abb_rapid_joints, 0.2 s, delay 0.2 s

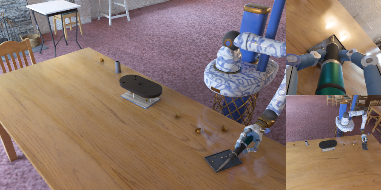R joints -93 80 -24 106 -90 50 -100, 429 325 54, 96 -8 -29, 0 -97 24, 22, tips 0 -23 146, 15 9 146, -15 8 146. Torso joints 596. Base. Camera 1389 662 933, -58 -61 -54, -72 69 0
MoveAbsJ [-92.6,79.6,-24.1,105.8,-90.4,49.7,-100.2], vmax, fine, tool0;
g_MoveTo 22.1;
Set_thumb [0.0,-22.7,145.6];
Set_index [15.4,9.0,145.6];
Set_middle [-14.6,7.9,146.1];
Set_torso [596.4];
Set_base [0.0,0.0,0.0];

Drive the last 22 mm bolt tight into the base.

MoveAbsJ [-94.3,78.8,-23.3,108.3,-90.2,50.5,-98.6], vmax, fine, tool0;
g_MoveTo 18.3;
Set_thumb [1.0,7.3,127.6];
Set_index [-19.6,-16.0,111.6];
Set_middle [16.9,-9.7,122.0];
